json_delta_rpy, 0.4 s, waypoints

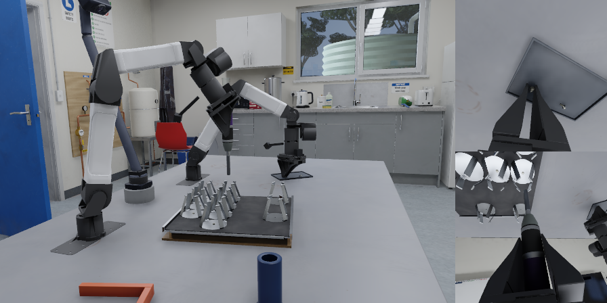R 321 -12 235, 50 25 -83, -44 90 0, 33. L 420 404 16, 1 -4 -100, 62 78 -2, 11. Camera 672 -941 344, -34 93 -16, 94 34 -3

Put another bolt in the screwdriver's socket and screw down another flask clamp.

{"right": {"position": {"x": 0.0, "y": -0.2, "z": -0.1}, "grip": 0.30}, "left": {"position": {"x": 10.6, "y": -1.6, "z": 22.2}, "rotation": {"roll": -0.6, "pitch": -2.4, "yaw": -0.1}}}
